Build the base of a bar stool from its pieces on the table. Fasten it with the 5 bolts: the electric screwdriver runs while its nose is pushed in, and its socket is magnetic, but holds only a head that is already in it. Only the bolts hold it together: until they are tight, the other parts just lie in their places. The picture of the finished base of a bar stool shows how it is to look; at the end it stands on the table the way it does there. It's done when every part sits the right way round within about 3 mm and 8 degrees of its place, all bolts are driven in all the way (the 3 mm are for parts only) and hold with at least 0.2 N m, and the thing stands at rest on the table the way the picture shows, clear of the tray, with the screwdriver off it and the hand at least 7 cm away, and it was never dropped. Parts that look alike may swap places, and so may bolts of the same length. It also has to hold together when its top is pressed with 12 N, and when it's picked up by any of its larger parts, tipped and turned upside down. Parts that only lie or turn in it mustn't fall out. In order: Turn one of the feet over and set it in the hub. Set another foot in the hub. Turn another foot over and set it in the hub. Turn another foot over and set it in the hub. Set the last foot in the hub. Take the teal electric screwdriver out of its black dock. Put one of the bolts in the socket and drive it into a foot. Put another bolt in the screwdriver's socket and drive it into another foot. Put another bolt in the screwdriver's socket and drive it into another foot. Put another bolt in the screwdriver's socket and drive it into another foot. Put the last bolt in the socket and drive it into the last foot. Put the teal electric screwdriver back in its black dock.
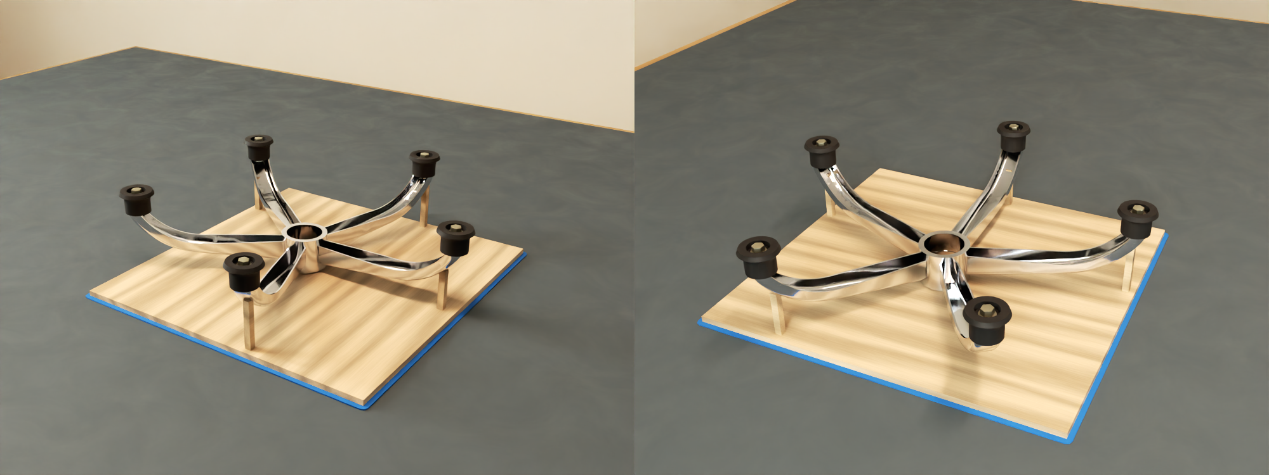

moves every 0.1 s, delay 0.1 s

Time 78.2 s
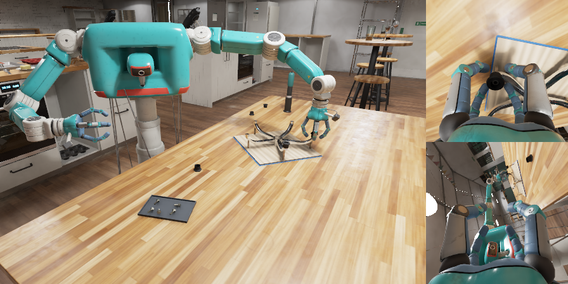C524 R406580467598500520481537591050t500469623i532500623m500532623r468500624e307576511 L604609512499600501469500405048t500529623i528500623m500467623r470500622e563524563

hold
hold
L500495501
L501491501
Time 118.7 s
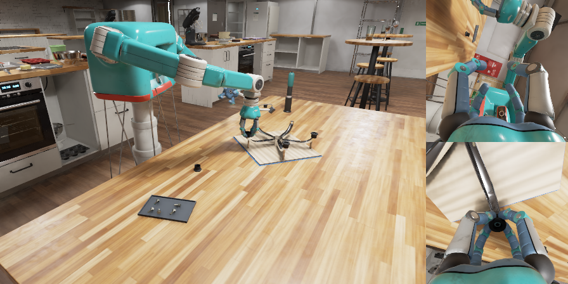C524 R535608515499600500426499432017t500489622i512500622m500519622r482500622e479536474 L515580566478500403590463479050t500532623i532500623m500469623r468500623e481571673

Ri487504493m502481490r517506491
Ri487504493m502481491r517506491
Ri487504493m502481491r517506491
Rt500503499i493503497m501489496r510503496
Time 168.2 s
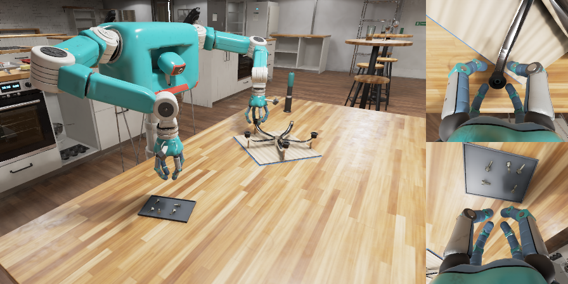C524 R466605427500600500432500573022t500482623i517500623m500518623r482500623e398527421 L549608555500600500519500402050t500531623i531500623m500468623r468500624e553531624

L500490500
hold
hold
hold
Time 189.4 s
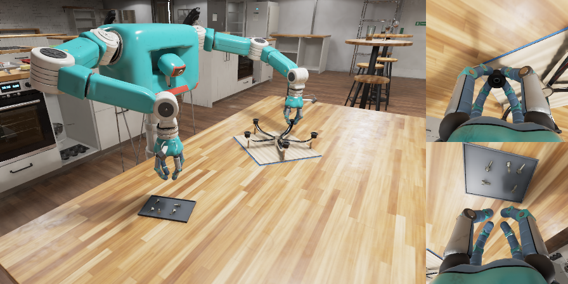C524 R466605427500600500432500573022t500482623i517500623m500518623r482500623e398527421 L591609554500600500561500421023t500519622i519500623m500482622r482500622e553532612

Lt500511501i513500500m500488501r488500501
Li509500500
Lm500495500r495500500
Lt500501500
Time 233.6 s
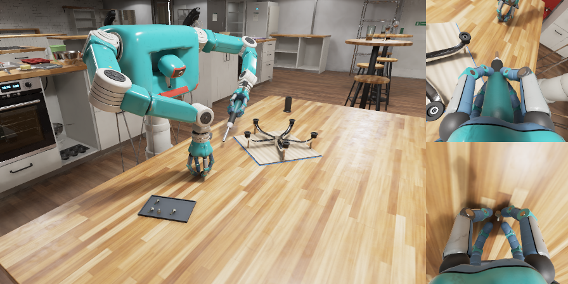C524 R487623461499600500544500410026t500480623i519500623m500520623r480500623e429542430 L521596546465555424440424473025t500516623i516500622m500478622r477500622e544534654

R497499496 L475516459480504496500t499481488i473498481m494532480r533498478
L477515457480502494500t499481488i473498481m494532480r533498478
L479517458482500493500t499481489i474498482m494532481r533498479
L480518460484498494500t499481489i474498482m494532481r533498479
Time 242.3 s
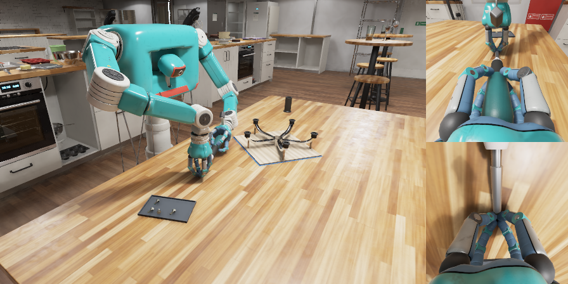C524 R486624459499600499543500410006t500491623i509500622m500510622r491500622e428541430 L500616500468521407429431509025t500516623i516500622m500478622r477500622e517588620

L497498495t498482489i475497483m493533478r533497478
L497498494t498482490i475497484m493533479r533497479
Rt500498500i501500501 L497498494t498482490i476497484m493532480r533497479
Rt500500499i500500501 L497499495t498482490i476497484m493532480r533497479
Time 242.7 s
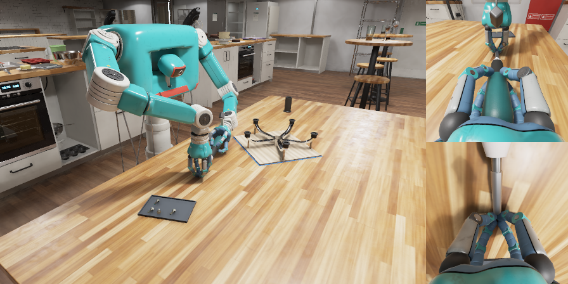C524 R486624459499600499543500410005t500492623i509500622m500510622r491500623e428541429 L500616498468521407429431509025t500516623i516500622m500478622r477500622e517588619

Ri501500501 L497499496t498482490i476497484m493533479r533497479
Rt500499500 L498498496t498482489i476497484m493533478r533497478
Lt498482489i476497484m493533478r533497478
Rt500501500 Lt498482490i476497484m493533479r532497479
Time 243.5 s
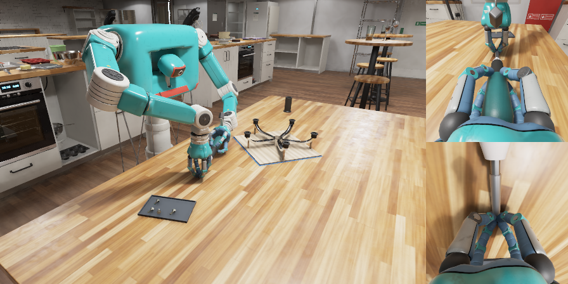C524 R486624459499600499543500410007t500491623i506500621m500511623r490500623e428541429 L500616498468521407429431509025t500516623i516500622m500478622r477500622e517588618

Rt500491500i512500502m500508501r491500500 L502496506t498482490i476497484m493532480r532497479
Rt500491500i512500501m500508500r491500500 L501496507t498482489i476497484m493532479r532497479
Rt500492500i510500501m500507500 L501494509t498482489i476496484m493532479r532497479
Rt500496500i505500500m500505500 L503492511t498482489i476496484m493532479r533497478
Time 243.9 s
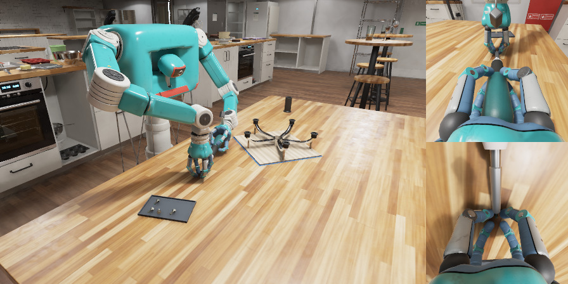C524 R487624460499600500544500410021t500482623i517500623m500517623r483500623e428541430 L500616501468521407429431509025t500516623i516500622m500478622r477500622e518588620

Ri502500500m500502500 L504491512t498482490i476496485m493532480r533497479
L504493511t498482490i476496484m493532480r532497479
L502495507t498482489i476496484m493532479r532497479
Rt500501500i499500500m500498500r502500500 Lt498482490i476496484m493532479r533497479
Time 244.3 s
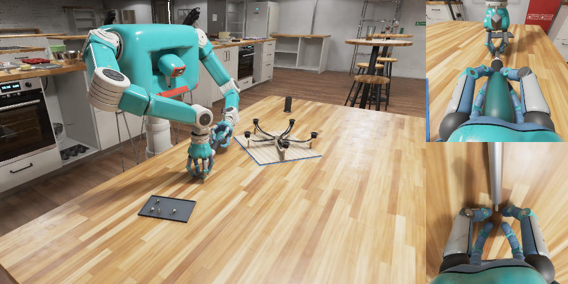C524 R487624460499600500544500410027t500480623i520500623m500520623r481500623e428541430 L502613506468521407428431509025t500516623i516500622m500478622r477500622e520586625

Rt500504499i495500498m500495498r506500498 Lt498482490i476496485m493532480r533497479
Lt498482490i476496485m493532480r533497479
Rt500499501i501500501m500501501r498500501 Lt498482489i476496484m493532479r532497479
Rt500498501r496500501 Lt498482489i476496484m493532479r532497479
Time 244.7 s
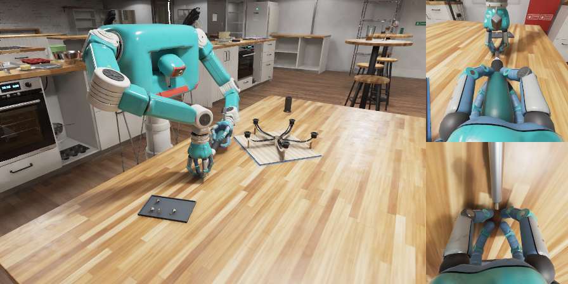C524 R487624460499600500544500410020t500483622i516500621m500516621r485500622e428541430 L502613506468521407429431509025t500516623i516500622m500478622r477500622e520586626

Lt498482490i476496485m493532480r533497479
Lt498482490i476496485m493532480r533497479
Rt500499500 Lt498482490i476496485m493532480r533497479
Rm500502500 Lt498482490i476496485m493532480r532497479
Lt498482490i476496484m493532479r532497479
Lt498482490i476496485m493532480r533497479
Lt498482490i476496485m493532480r533497479
Ri502500500 Lt498482490i476496485m493532480r533497479
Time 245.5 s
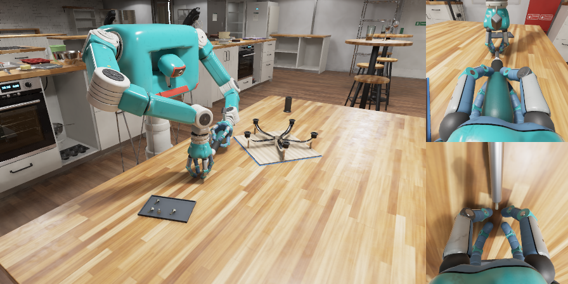C524 R487624460499600500544500410026t500480623i520500623m500520623r481500623e428541430 L502613506468521407429431509025t500516623i516500622m500478622r477500622e520586626

Rm500499500 Lt498482490i476496485m493532479r532496479
Ri502500501 Lt498482490i476496485m493532479r532496479
Lt498482490i476496485m493532480r533496479
Ri500500501 Lt498482490i476496485m493532480r533496479
Lt498482490i476496485m493532480r533496479
Lt498482490i476496485m493532479r532496479
Rm500501500 Lt498482490i476496485m493532479r532496479
Ri501500500 Lt498482490i476496485m493532480r533496479
Lt498482490i476496485m493532480r533496479
Lt498482490i476496485m493532480r533496479
Lt498482490i476496485m493532479r532496479
Lt498482490i476496485m493532479r532496479
Lt498482490i476496485m493532479r533496479
Lt498482490i477496485m493532480r533496479
Lt498482490i477496485m493532480r533496479
Lt498482490i477496485m493532479r532496479
Lt498482490i477496485m493532479r532496479
Lt498482490i477496485m493532479r533496479
Lt498482490i477496485m493532480r533496479
Lt498482490i477496485m493532480r533496479
Lt498482490i477496485m493532479r532496479
Lt498482490i477496485m493532479r532496479
Lt498482490i477496485m493532479r533496479
L499497501t498482490i477496485m493532480r533496479
R499496498 L501496504t498482490i477496485m493532480r533496479
R498493495t500502500i498500500m500498500r502500500 L503493507t498482490i477496485m493532479r532496479
R495489488500502500500t500502499i496500499m500496499r504500499 L507487513502503499500t498482490i477496485m493532479r532496479
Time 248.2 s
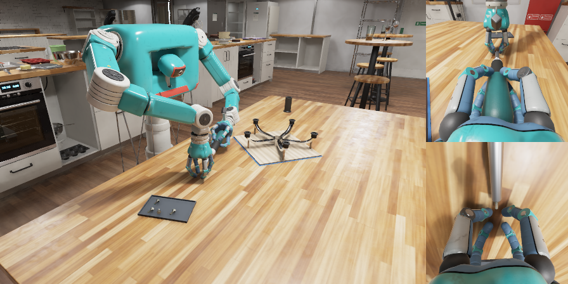C524 R486624459499600500544500410026t500480623i520500623m500520623r481500623e428541429 L503613506468521407429431509025t500516623i516500622m500478622r477500622e520585626

R492486480500504500500t500504499i494500498m500494498r506500498 L511479518504506498500t498482490i477496485m493532479r533496479
R488485469500505500500t500504499i494500498m500494498r505500498 L515469519508511497500t498482490i477496485m493532479r533496479
R484486460500506500500t500503499 L517462518513516495500t498482490i477496485m493532479r533496479
R484489456500507499500t500498501i503500501m500503501r497500501 L521456514518518492500t498482490i477496485m493533479r532496479
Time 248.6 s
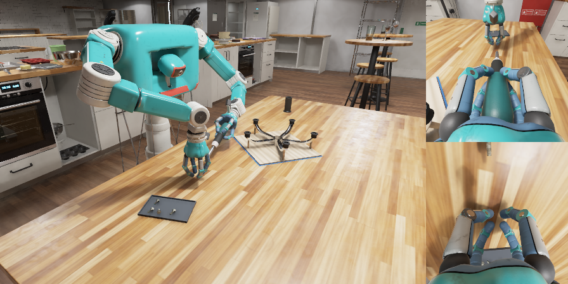C524 R483619450499600500539500408018t500484622i515500622m500515622r485500622e422536426 L507605513460528413428432511025t500516623i516500622m500478622r477500622e532574631

R485493455500507500500i504500502m500504502r496500502 L523452510521517490500t498482490i477496485m493532479r532496479
R485496454500507500500 L524449506522512488500t498482490i477496485m493532479r532496479
R486497454500507500500 L523448504522507486500t498482490i477496485m492532479r532496479e524428475
R485498453500507500500 L522448503522499485500t498482490i477496485m492532479r532496479
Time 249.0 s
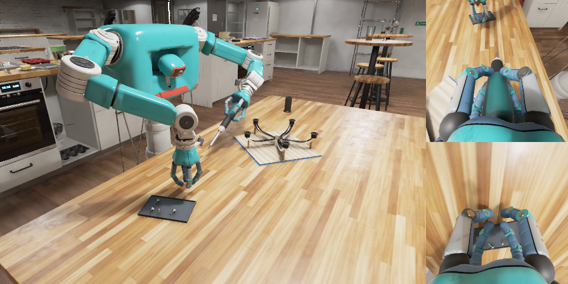C524 R477616430499600500529500404021t500482623i517500623m500517623r483500623e412532423 L517587519449558436421440509025t500516623i516500622m500478622r477500622e550544624

R484500452499507500500 L521450503522492485500t498482490i477496485m492532479r533496479
R485501458499507499500 L520455502522486486500t498482490i477496485m492532479r533496479
R487502466500506499500 L518461501521481487500t498482490i477496485m492532479r533496478
R490503477500504500500 L515468501519477489500t498482490i477496486m492532480r533496479
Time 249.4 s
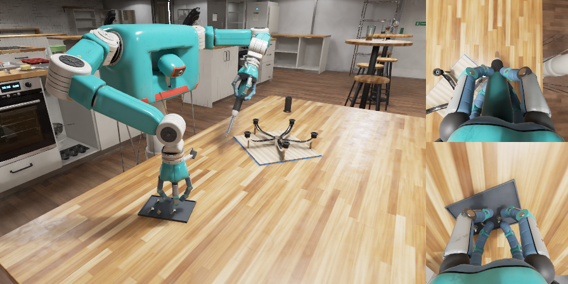C524 R470617410500600500518500402022t500482623i518500623m500518623r482500623e406532422 L527567520470585457410460483025t500516623i516500622m500478622r477500622e555516614

R494503486 L511473502517475491500t498482490i477496486m492532480r533496479
R497501494499501500500 L508481502515476494500t498482490i477496485m492532479r533496478
L506487501513479496500t498482490i477496485m492532479r533496478
L504492500509485497500t498482490i477496485m492532479r533496478
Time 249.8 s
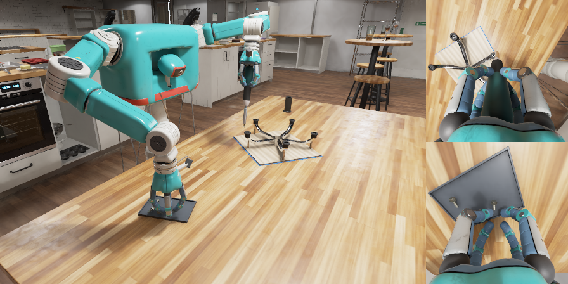C524 R468619403500600500514500401022t500482623i518500623m500518623r482500623e406533422 L533557521494597476419481444025t500516623i516500622m500478622r477500622e552500605

L501496500505491498500t498482490i477496485m492532479r533496478
L500497501502495499500t498482490i477496485m492532479r533496478
Lt498482490i477496485m492532479r533496478
Lt498482490i477496485m492532479r533496478
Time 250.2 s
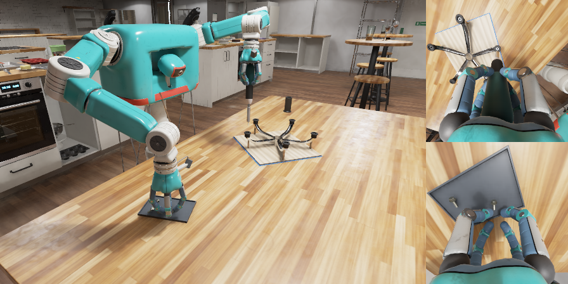C524 R468619403500600500514500401022t500482623i518500623m500518623r482500623e406533422 L535556522500599485429490430025t500516623i516500622m500478622r477500622e550497600

Lt498482490i477495485m492532479r533496478
Lt498482490i477495485m492532479r533496478
Lt498482490i477495485m492532479r533496478
Lt498482490i477495485m492532479r533496478
Lt498482490i477495485m492532479r533496478
Lt498482490i477495485m492532479r533496478
Lt498483490i477495486m492532479r533496479
Lt498483490i477495486m492532479r533496479
Lt498482490i477495485m492532479r533496478
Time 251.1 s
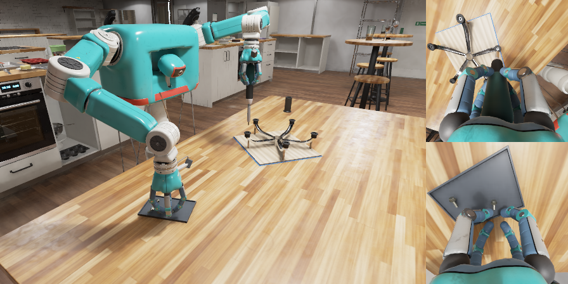C524 R468619403500600500514500401022t500482623i518500623m500518623r482500623e406533422 L535556522500599485430490430025t500516623i516500622m500478622r477500622e550497600

Lt498482490i477495486m492532479r533496478
Lt498483490i477495486m492532479r533496478
Lt498483490i477495486m492532479r533496479
L499498500t498483490i477495486m492532479r533496479
L499499500t498483490i477495486m492532479r533496478
L499501500t498483490i477495486m492532479r533496478
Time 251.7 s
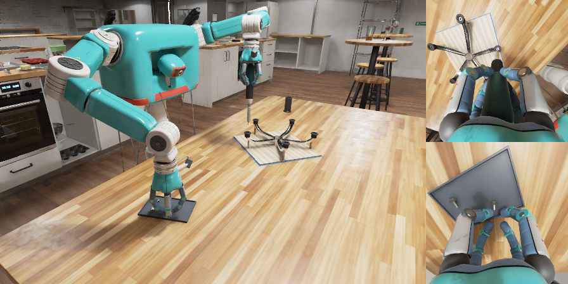C524 R468619403500600500514500401022t500482623i518500623m500518623r482500623e406533422 L535556521500599485430490430025t500516623i516500622m500478622r477500622e550497600

L499502499t498483490i477495486m492532479r533496478
L498503499t498483490i477495486m492532479r533496479
R499498500 L498503499t498483490i477495486m492532479r533496479
L498503499t498483490i477495486m492532479r533496478
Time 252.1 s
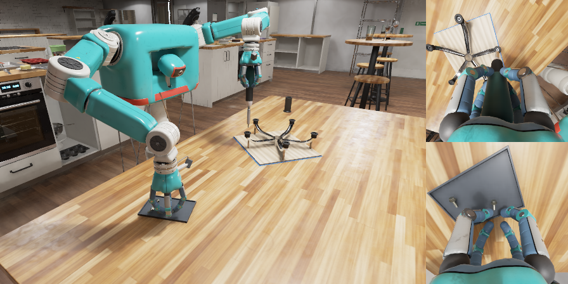C524 R468619403500600500514500401022t500482623i518500623m500518623r482500623e406533422 L534558521500599485430490430025t500516623i516500622m500478622r477500622e550498599

L497503500t498483490i477495486m492532479r533496478
L497503500t498483490i477495486m492532479r533496478
L497503500t498483490i477495486m492532479r533496478
L498502499t498483490i477495486m492532479r533496478e499499497
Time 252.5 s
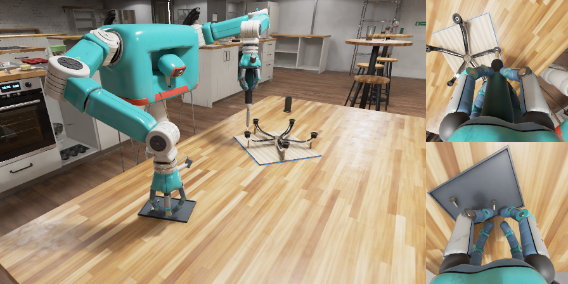C524 R468618403500600500514500401022t500482623i518500623m500518623r482500623e406533422 L534561520501599485430490430025t500516623i516500622m500478622r477500622e551499598

L499502499t498483490i478495486m492532479r533496478
L500502499t498483490i478495486m492532479r533496479
L500503500t498483490i478495486m492532479r533496478
L499503500t498483490i478495486m492532479r533496478
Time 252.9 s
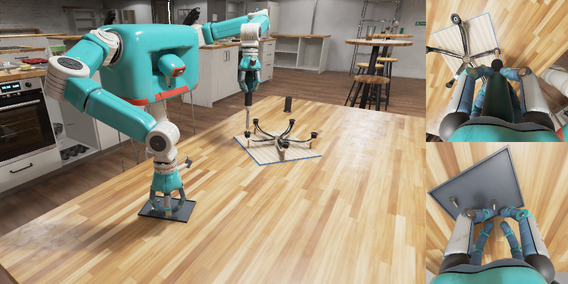C524 R468618403500600500514500401022t500482623i518500623m500518623r482500623e406533422 L534563520500599485430490430025t500516623i516500622m500478622r477500622e550500598

L499502500t498483490i478495486m492532479r533496478
L499501500t498483490i478495486m492532479r533496478
L499497501t498483490i478495486m492533478r533496478
Lt498483490i478495486m492533478r533496478
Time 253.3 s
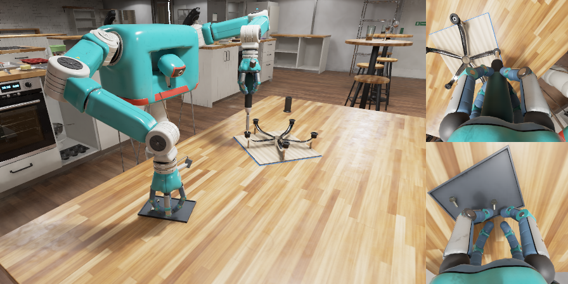C524 R467618403500600500514500401022t500482623i518500623m500518623r482500623e406533422 L534564520500599485430490430025t500516623i516500622m500478622r477500622e551501597

Lt498483490i478495486m492532479r533496479
Lt498483490i478495486m492532479r533496479
Lt498483490i478495486m492532479r533496479
Lt498483490i478495486m492532479r533496478
Lt498483490i478495486m492532479r533496478
Lt498483490i478495486m492532479r533496478
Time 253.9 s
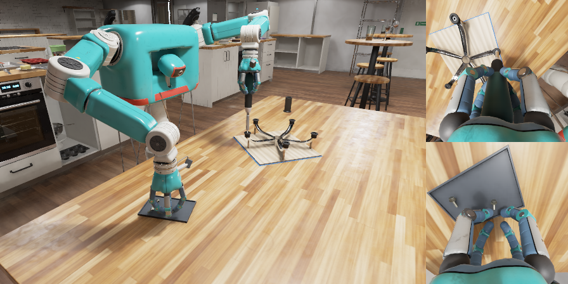C524 R468619403500600500514500401022t500482623i518500623m500518623r482500623e406533422 L534564520500599485430490430025t500516623i516500622m500478622r477500622e551501597

Lt498483490i478495486m492532479r533496479
Lt498483490i478495486m492532479r533496479
Lt498483490i478495486m492532479r533496478
Lt498483490i478495486m492532479r533496478
L500498501t498483490i478495486m492532479r533496478
Lt498483490i478495486m492532479r533496479
L500498502t498483490i478495486m492533478r533496478
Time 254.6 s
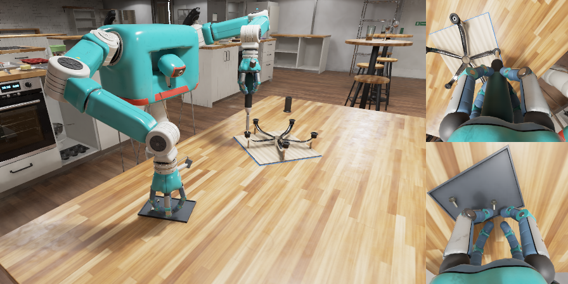C524 R468619403500600500514500401022t500482623i518500623m500518623r482500623e406533422 L534564520500599485430490430025t500516623i516500622m500478622r477500622e551501597

Lt498483490i478495486m492533478r533496478
L500499502t498483490i478495486m492533478r533496478
L500498503t498483490i478495486m492532479r533496479
Lt498483490i478495486m492533478r533496478
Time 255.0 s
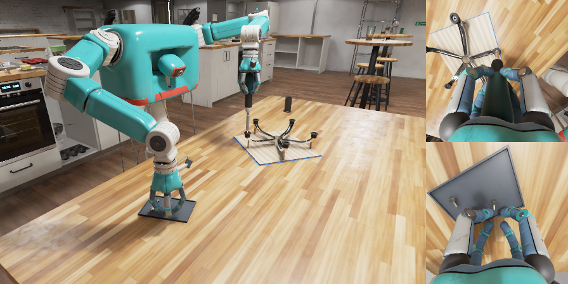C524 R467619403500600500514500401022t500482623i518500623m500518623r482500623e406533422 L534564520500599485430489430025t500516623i516500622m500478622r477500622e551501598

Lt498483490i478495486m492532479r533495478
L499498502t498483490i478495486m492532478r533495478
L499498501501500500500t498483490i478495486m492532479r533495479
L500497498502500500500t498483490i478495486m492533478r533495478
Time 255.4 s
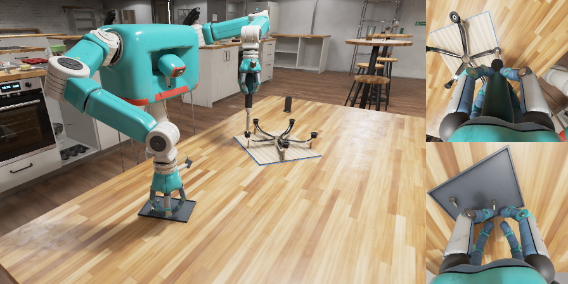C524 R467619403500600500514500401022t500482623i518500623m500518623r482500623e406533422 L534565521500599485430489430025t500516623i516500622m500478622r477500622e551501599

L500497495504500500500t498483490i478495486m492532479r533495478
L500497493505500500500t498483490i478495486m492532479r533495478
L499498492506500500500t498483490i478495486m492532479r533495479
L500498491506500500500t498483490i478495486m492533478r533495478
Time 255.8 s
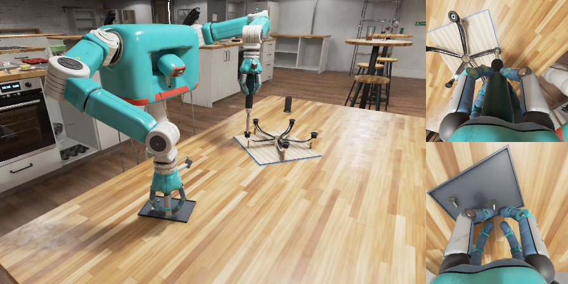C524 R468619403500600500514500401022t500482623i518500623m500518623r482500623e406533422 L535565518499600490430493429025t500516623i516500622m500478622r477500622e550501594

L500498492505500499500t498483490i478495486m492532478r533495478
L500498493504500499500t498483490i478495486m492532479r533495478
L500498495503500499500t498483490i478495486m492533479r532495479
L500499498502500500500t498483490i478495486m492533478r532495479
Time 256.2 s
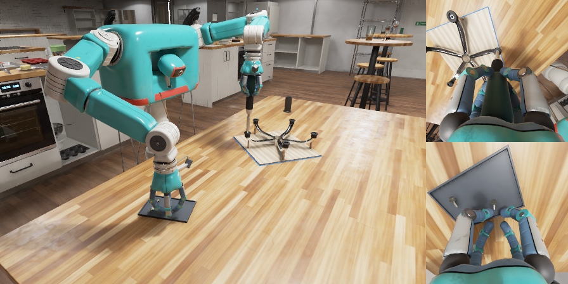C524 R468618403500600500514500401022t500482623i518500623m500518623r482500623e406533422 L535565515500600497430498429025t500516623i516500622m500478622r477500622e548501587

Lt498483490i478495486m492533478r532495479
L500499501t498483490i478495486m492532478r533495478
L499498501500500499500t498483490i478495486m492532479r533495478
L499498501t498483490i478495486m492532478r533495478
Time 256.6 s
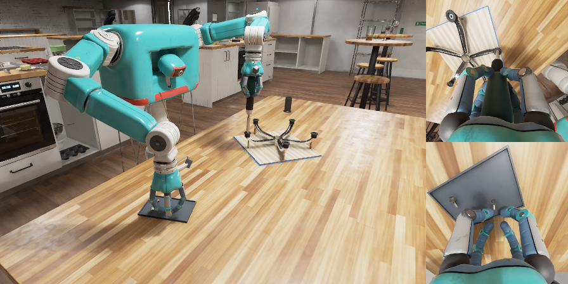C524 R468618403500600500514500401022t500482623i518500623m500518623r482500623e406533422 L535565514499600499430498429025t500516623i516500622m500478622r477500622e547502586

Lt498483490i478495486m492533478r532495479
Lt498483490i478495486m492533478r532495479
Lt498483490i478495486m492533478r533495478
Lt498483490i478495486m492532478r533495478e505524501
Lt498483491i478495487m492532479r533495479
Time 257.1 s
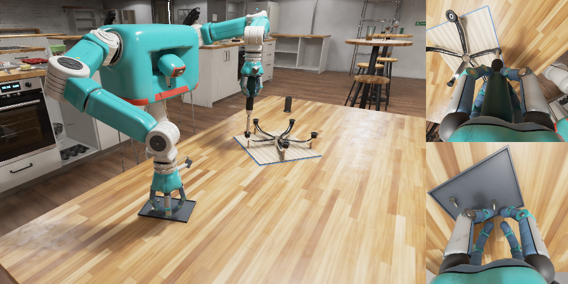C524 R468618403500600500514500401022t500482623i518500623m500518623r482500623e406533422 L535565514500600499429499429025t500516623i516500622m500478622r477500622e547502586

L500501501t498483490i478495486m492532479r533495478
L499502500t498483490i478495486m492533478r532495479
L499504501t498483490i478495486m492533478r532495479
L500505501t498483491i478495487m492533478r533495479
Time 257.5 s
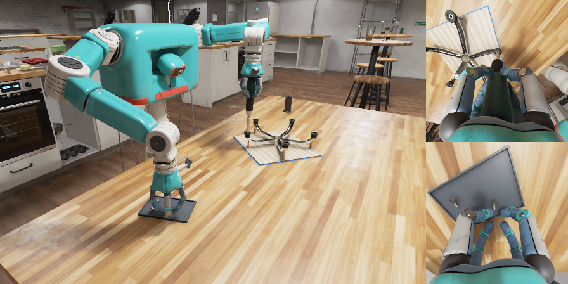C524 R467618403500600500514500401022t500482623i518500623m500518623r482500623e406533422 L535566514499600498430498429025t500516623i516500622m500478622r477500622e549508586

L500505501t498483490i478495486m492533478r533495478
Lt498483491i478495487m492533478r533495479
L499503501t498483490i478495486m492533478r533495478
Lt498483490i478495486m492533478r532495479
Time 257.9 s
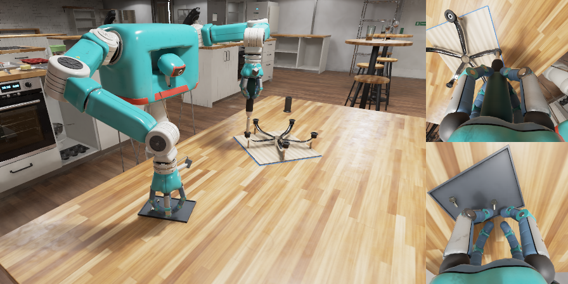C524 R467619403500600500514500401022t500482623i518500623m500518623r482500623e406533422 L535567514499600498430498429025t500516623i516500622m500478622r478500622e549509586

L500504501t498483490i478495486m492533478r532495479
Lt498483491i478495487m492533479r532495480
Lt498483491i478495487m492533479r532495480
L500504502t498483490i478495486m492533478r532495479
